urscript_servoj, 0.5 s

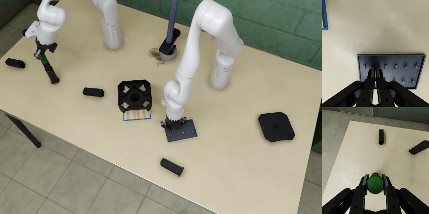R joints -17 17 -23 114 46 57 67, 439 -473 980, 9 -50 -86, -98 -17 0, 31. L joints 12 38 -4 117 5 26 122, 437 230 788, 0 0 -100, -62 79 0, 2. Camera 1017 433 1987, -47 -22 -85, -43 90 1
servoj([-0.3013, 0.3045, -0.4069, 1.9919, 0.8001, 0.9897, 1.1636]) # right
rq_move(163) # right
servoj([0.2084, 0.6552, -0.0667, 2.0395, 0.0912, 0.4531, 2.1325]) # left
rq_move(250) # left

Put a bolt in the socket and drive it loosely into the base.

servoj([-0.3250, 0.2383, -0.4243, 1.9210, 0.7224, 1.0778, 1.2818]) # right
rq_move(255) # right
servoj([0.1417, 0.6235, -0.1095, 1.9910, 0.0101, 0.5221, 2.2001]) # left
rq_move(255) # left
